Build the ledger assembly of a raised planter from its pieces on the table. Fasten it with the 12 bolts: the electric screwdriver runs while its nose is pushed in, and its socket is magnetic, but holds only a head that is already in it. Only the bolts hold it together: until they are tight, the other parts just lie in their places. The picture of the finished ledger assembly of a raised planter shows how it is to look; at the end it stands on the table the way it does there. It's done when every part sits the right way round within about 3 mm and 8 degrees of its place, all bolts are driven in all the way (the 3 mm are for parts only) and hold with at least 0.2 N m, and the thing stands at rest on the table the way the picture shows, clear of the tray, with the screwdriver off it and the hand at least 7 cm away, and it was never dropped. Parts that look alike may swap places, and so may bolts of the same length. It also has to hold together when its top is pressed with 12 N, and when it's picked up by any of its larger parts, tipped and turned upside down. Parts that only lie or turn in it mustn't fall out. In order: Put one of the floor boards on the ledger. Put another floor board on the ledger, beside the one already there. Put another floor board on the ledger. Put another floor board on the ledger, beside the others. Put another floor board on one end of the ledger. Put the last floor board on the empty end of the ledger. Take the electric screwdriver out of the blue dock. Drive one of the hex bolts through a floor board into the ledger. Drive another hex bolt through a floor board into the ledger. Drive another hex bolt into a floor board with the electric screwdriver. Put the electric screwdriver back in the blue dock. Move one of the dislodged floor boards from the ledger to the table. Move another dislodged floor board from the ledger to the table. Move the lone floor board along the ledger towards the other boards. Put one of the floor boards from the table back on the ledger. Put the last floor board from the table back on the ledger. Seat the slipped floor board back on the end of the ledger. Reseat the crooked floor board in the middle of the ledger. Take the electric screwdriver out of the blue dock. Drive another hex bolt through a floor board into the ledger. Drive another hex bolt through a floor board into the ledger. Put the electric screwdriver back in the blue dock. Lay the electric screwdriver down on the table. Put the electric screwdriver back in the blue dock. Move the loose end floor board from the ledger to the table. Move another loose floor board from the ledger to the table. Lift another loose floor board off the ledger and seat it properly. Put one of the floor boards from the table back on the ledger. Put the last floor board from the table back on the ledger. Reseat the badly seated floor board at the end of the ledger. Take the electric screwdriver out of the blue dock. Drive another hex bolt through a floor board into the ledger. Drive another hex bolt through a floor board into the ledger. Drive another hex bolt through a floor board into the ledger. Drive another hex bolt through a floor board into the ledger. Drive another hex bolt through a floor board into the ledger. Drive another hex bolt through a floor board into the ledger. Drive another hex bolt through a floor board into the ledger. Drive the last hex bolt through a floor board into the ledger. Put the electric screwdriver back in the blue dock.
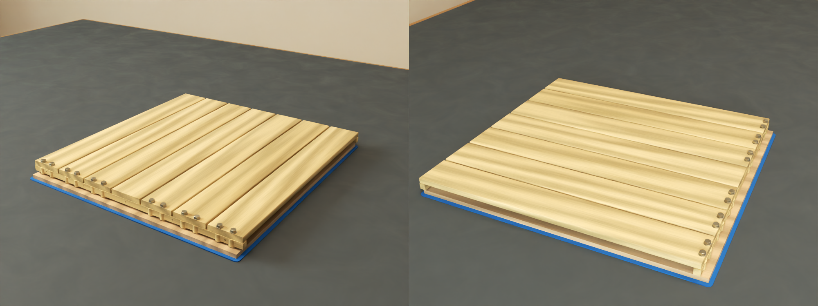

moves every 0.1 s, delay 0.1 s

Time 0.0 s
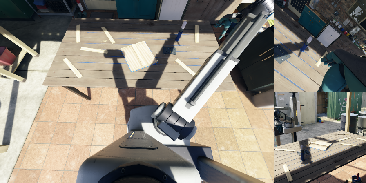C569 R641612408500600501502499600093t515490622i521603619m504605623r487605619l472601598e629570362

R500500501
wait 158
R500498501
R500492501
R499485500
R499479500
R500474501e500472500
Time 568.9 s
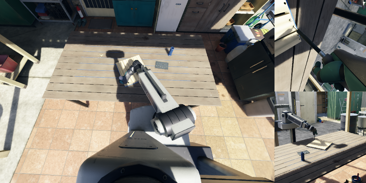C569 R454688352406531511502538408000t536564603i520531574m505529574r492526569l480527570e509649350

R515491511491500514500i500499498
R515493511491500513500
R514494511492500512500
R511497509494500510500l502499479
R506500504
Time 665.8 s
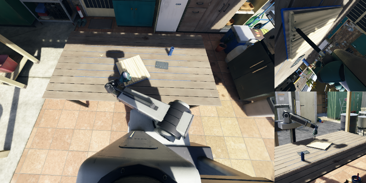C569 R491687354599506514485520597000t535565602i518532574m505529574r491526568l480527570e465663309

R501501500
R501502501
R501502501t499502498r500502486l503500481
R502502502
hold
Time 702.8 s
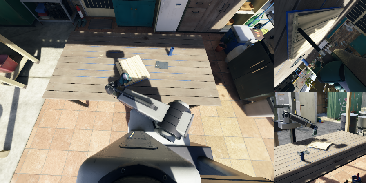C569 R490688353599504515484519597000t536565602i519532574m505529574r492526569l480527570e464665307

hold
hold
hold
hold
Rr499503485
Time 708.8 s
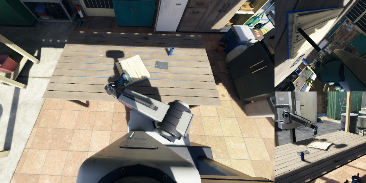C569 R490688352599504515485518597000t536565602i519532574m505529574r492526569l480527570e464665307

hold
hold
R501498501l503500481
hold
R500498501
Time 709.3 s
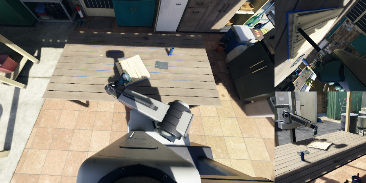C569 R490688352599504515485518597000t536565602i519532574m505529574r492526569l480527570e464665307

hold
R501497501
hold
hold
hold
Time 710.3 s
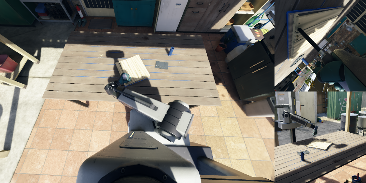C569 R490687352599503515485518597000t536565602i519532574m505529574r492526569l480527570e464665307

hold
hold
hold
hold
hold
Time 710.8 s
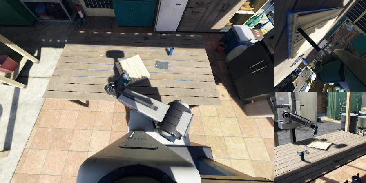C569 R490687352599504515485518597000t536565602i519532574m505529574r492526569l480527570e464665307

hold
Rt499503498l503500481
hold
hold
hold
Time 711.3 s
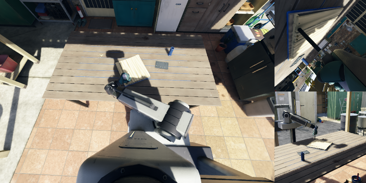C569 R490687352599504515485518597000t536565602i519532574m505529574r492526569l480527570e464665307

hold
Rr500503484
hold
hold
hold
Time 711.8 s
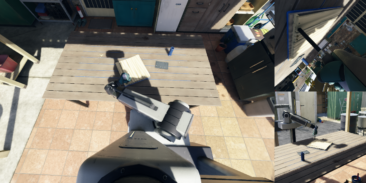C569 R490687352599504515485519597000t536565602i519532574m505529574r492526569l480527570e464665307

Rl502499481
Rr499503484
hold
hold
hold
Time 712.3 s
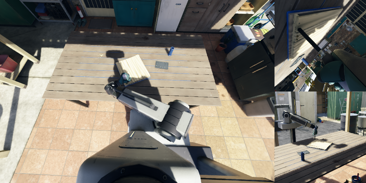C569 R490687352599504515485518597000t536565602i519532574m505529574r492526569l480527570e464665307

Rt498504498l502500481
hold
hold
hold
Rl503500481
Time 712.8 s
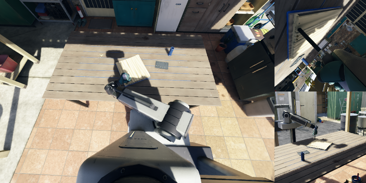C569 R490687352599504515485518597000t536565602i519532574m505529574r492526569l480527570e464665307

hold
hold
Rt498503498
hold
hold
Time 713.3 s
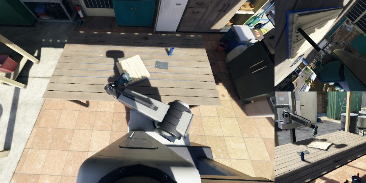C569 R490687352599504515485519597000t536565602i519532574m505529574r492526569l480527570e464665307

hold
Rl502499481
Rt499503498
hold
hold
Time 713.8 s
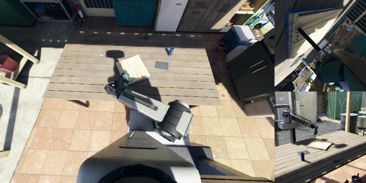C569 R490687352599504515485518597000t536566601i519532574m505529574r492526569l480527570e464665307

hold
hold
hold
Rl503500481
hold
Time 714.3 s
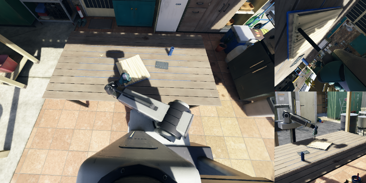C569 R490687352599504515485519597000t536566601i519532574m505529574r492526569l480527570e464665307

hold
R501499501501500501500t498502499
R501499500502500501500
R501499499502501500500
R501500499502501500500
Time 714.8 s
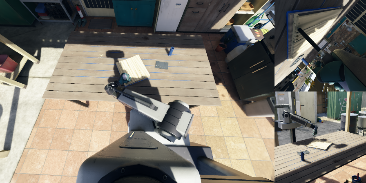C569 R490687352599503515484517597000t536565601i519532574m505529574r492526569l480527570e464666306

Rl502500481
R501499501
Rt499503499
hold
hold
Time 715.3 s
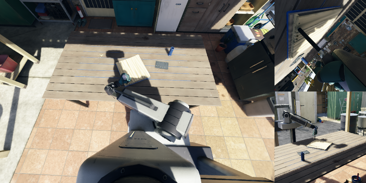C569 R490687352599502515485516597000t536565602i519532574m505529574r492526569l480527570e464666306

hold
hold
hold
hold
hold
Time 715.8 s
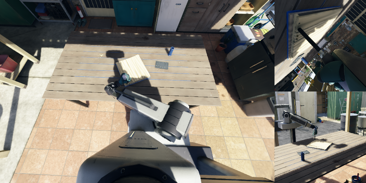C569 R490687352599502515485517597000t536565602i519532574m505529574r492526569l480527570e464666306

hold
hold
R501498501501500501500
R501498500502500501500t498504498
R501498500502500500500
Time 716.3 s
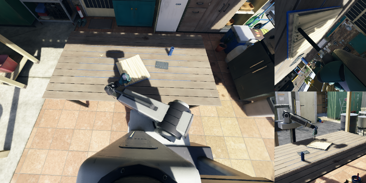C569 R490687351599502515485516598000t536565602i519532574m505529574r492526569l480527570e464666306

R500498500502500500500
R500498500
Rt499504497
hold
hold
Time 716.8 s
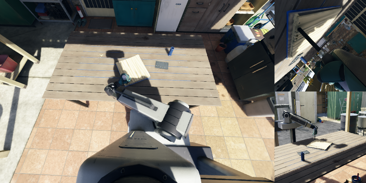C569 R489687351599501515485515598000t536565602i519532574m505529574r492526569l480527570e463667306

hold
hold
hold
hold
hold
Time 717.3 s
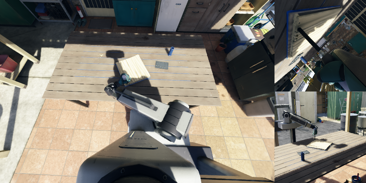C569 R489687351599501515485515598000t536565601i519532574m505529574r492526569l480527570e463667306

Rt498503498
hold
R501499500502500501500
R501499499t498503499
R500498499502500501500
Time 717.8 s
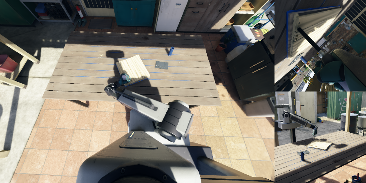C569 R489687351599500515485514598000t536565601i519532574m505529574r492526569l480527570e463667305

R500498499503500500500
R500498499l502499480
hold
hold
hold
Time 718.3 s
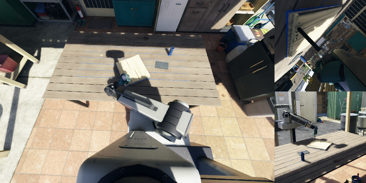C569 R489687350599500514486513598000t536565602i519532574m505529574r492526569l480527570e463668305

Rr500503483
hold
hold
Rr499503483
Rt499504498
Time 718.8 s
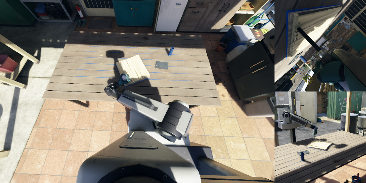C569 R489687350599499514486513598000t536565602i519532574m505529574r492526569l480527570e463668305

hold
Rl503500480
hold
hold
hold
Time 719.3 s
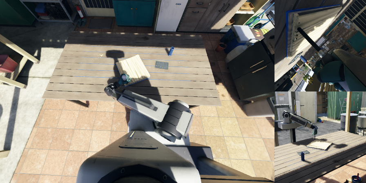C569 R489687350599499514486513598000t536565602i519532574m505529574r492526569l481527570e463668305

hold
Rl502499480
hold
hold
hold
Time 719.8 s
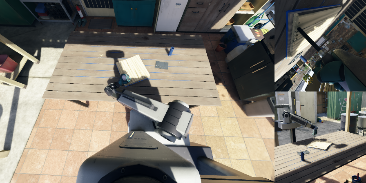C569 R489687350599499514486513598000t536565602i519532574m505529574r492526569l480527570e463668305

hold
hold
Rt498504497
hold
hold
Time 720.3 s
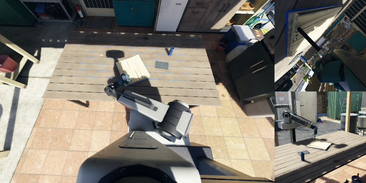C569 R489687350599499514486513598000t536565601i519532574m505529574r492526569l480527570e463668305

Rt498504498
hold
hold
hold
hold
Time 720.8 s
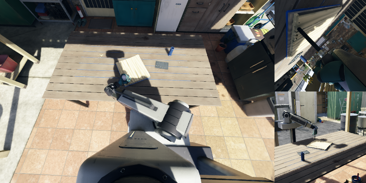C569 R489687350599499514486513598000t536565602i519532574m505529574r492526569l480527570e463668305

hold
hold
hold
hold
hold
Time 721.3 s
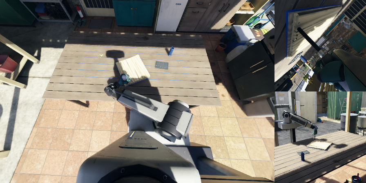C569 R489687350599499514486513598000t536565602i519532574m505529574r492526569l480527570e463668305

hold
hold
hold
hold
hold
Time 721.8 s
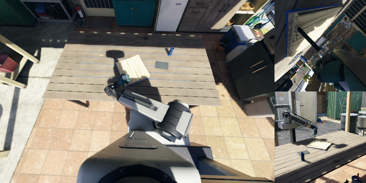C569 R489687350599499514486513598000t536565602i519532574m505529574r492526569l480527570e463668305

hold
Rl503500480
hold
hold
hold
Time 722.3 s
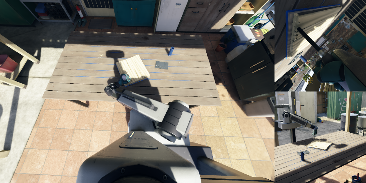C569 R489687350599500514486513598000t536565602i519532574m505529574r492526569l481527570e463668305

R500499499
Rt499504498
Rl502499480
hold
R501499500501499501500
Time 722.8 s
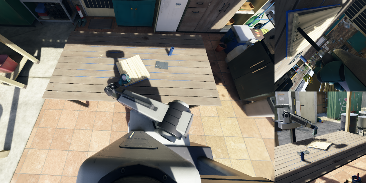C569 R489687350599500514486513598000t536565602i519532574m505529574r492526569l480527570e463668305

R502499501500499502500
R502499502499499502500
R503499503499499502500
R503500504498499502500
R503500504498499502500
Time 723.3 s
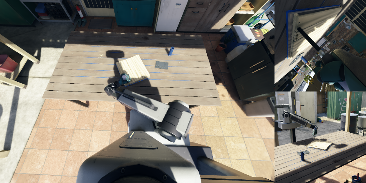C569 R490687351599502514485515598000t536566602i519532574m505529574r492526569l480527570e464666306

R502500503499500502500
Rt498503498
R501499501l503500480
hold
hold
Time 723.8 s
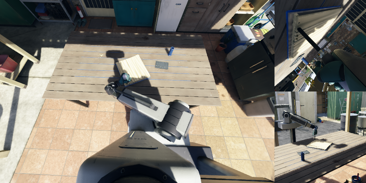C569 R490687352599503515485517597000t536566601i519532574m505529574r492526569l480527570e464666307

hold
hold
Rt498503499
hold
Rr500503482
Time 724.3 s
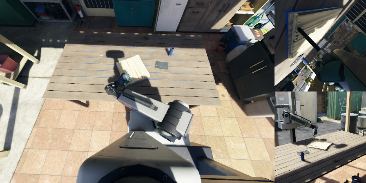C569 R490687352599503515485517597000t536565602i519532574m505529574r492526569l480527570e464666306

hold
hold
Rl502499480
hold
hold
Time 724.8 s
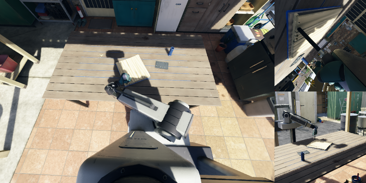C569 R490687352599503515485517597000t536565602i519532574m505529574r492526569l480527570e464666306

Rr499503483
hold
hold
Rl503500480
hold
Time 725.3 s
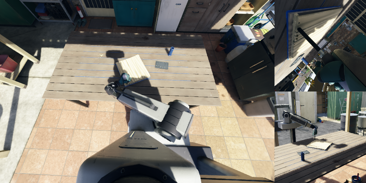C569 R490687352599503515485517597000t536565602i519532574m505529574r492526569l480527570e464666306

Rt499503498
hold
hold
hold
hold
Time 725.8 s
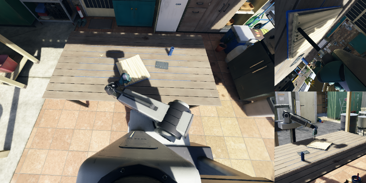C569 R490687352599503515485517597000t536565602i519532574m505529574r492526569l480527570e464666306

hold
R501498502
R501497502l502500480
R501497501
Rt498504498
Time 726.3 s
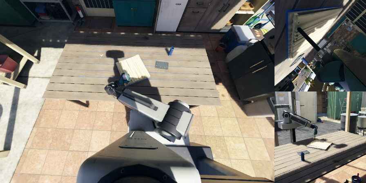C569 R490687352599503515485517597000t536565602i519532574m505529574r492526569l480527570e464665307

hold
hold
Rl502500481
hold
hold
